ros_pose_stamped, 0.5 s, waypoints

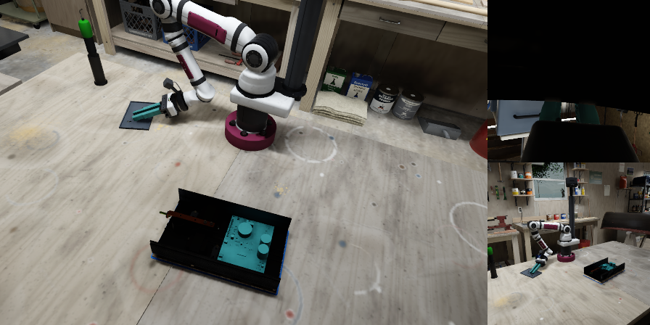R 102 -372 776, 47 -82 -34, 87 50 0, 13. Camera 760 214 1432, -67 -20 -72, -36 93 8
pose: {position: {x: 0.1025, y: -0.3715, z: 0.7762}, orientation: {x: 0.412, y: 0.708, z: -0.287, w: 0.496}}
gripper: {position: 0.0132}

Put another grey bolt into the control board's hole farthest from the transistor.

pose: {position: {x: 0.1023, y: -0.3715, z: 0.7762}, orientation: {x: 0.413, y: 0.708, z: -0.287, w: 0.496}}
gripper: {position: 0.0002}
